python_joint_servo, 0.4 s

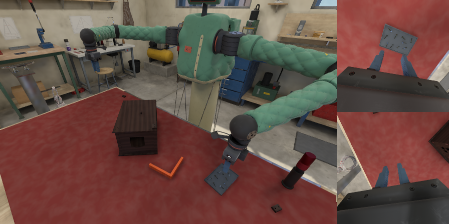R joints 92 72 -88 114 -88 93 -142, 675 -436 1083, 0 0 -100, -8 100 0, 26. L joints 84 77 -100 107 84 -75 -60, 667 538 892, 0 -1 -100, -100 3 0, 48. Torso joints 705. Base. Camera 1141 603 1434, -63 -53 -56, -65 76 1
right.servo_j([1.609, 1.256, -1.535, 1.995, -1.536, 1.625, -2.482])
right.gripper.move(0.026)
left.servo_j([1.468, 1.341, -1.741, 1.875, 1.470, -1.311, -1.051])
left.gripper.move(0.048)
torso.move(0.705)
base.move(0.000, 0.000, 0.000)

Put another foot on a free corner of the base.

right.servo_j([1.609, 1.256, -1.535, 1.994, -1.535, 1.625, -2.482])
left.servo_j([1.415, 1.423, -1.725, 1.774, 1.486, -1.266, -1.444])
